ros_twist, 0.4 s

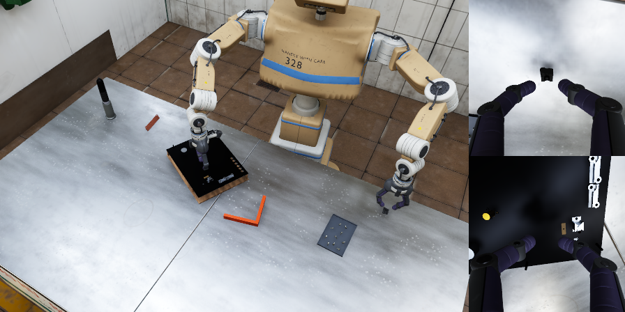R 525 -295 96, 3 4 -100, 75 66 5, 28, tips 0 -23 146, 0 22 147. L 450 415 50, 0 0 -100, 0 100 0, 27, tips 0 22 146, 0 -22 147. Base. Camera 1422 160 1270, -62 -22 -75, -34 94 0

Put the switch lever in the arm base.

right_twist: {linear: {x: 0.000, y: 0.000, z: 0.000}, angular: {x: 0.00, y: 0.00, z: 0.00}}
right_gripper: {position: 0.028}
right_thumb: {thumb_x: 0.000, thumb_y: 0.000, thumb_z: 0.000}
right_index: {index_x: 0.000, index_y: 0.000, index_z: 0.000}
left_twist: {linear: {x: 0.001, y: 0.002, z: -0.065}, angular: {x: 0.00, y: 0.00, z: 0.00}}
left_gripper: {position: 0.027}
left_thumb: {thumb_x: 0.000, thumb_y: 0.000, thumb_z: 0.000}
left_index: {index_x: 0.000, index_y: 0.000, index_z: 0.000}
cmd_vel: {linear: {x: 0.000, y: 0.000}, angular: {z: 0.000}}
